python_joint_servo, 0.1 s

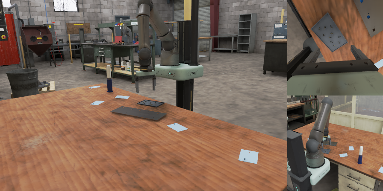R joints -8 40 22 119 -33 27 -21, 435 199 850, 0 0 -100, 97 -23 0, 104. Torso joints 558. Base. Camera 1327 1376 1209, -58 -78 -26, -80 60 -3
arm.servo_j([-0.142, 0.694, 0.390, 2.073, -0.568, 0.472, -0.368])
arm.gripper.move(0.104)
torso.move(0.558)
base.move(0.000, 0.000, 0.000)

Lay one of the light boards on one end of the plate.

arm.servo_j([-0.139, 0.673, 0.340, 2.075, -0.470, 0.467, -0.213])
